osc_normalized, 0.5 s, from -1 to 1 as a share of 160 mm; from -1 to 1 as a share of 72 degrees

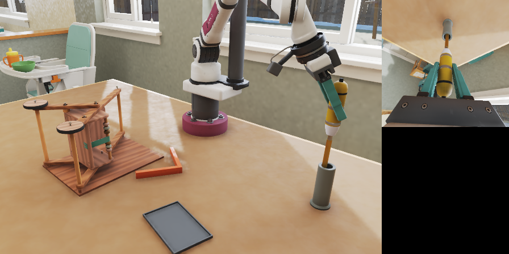R 162 522 1007, -32 38 -87, -77 -64 0, 32. Camera 865 758 1261, -66 -64 -40, -69 72 0

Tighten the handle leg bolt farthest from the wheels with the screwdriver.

[0.328, -0.239, 0.258, -0.076, 0.010, -0.210, 0.97]
